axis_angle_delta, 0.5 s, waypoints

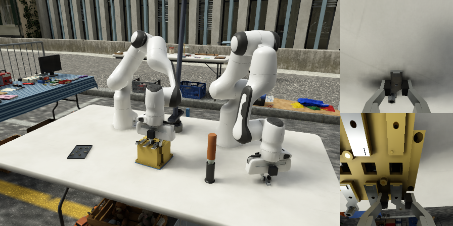R 446 63 131, -1 -1 -100, 10 99 -1, 27. L 377 586 13, 0 0 -100, -49 87 0, 17. Camera 1435 523 689, -87 -34 -35, -36 93 0

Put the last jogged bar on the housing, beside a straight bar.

right position: 0.0 0.0 0.9; rotation: 0.05 -0.48 0.88 0.2
left position: 0.1 -0.1 1.4; rotation: -0.55 0.72 -0.43 0.3; gripper: 0.8
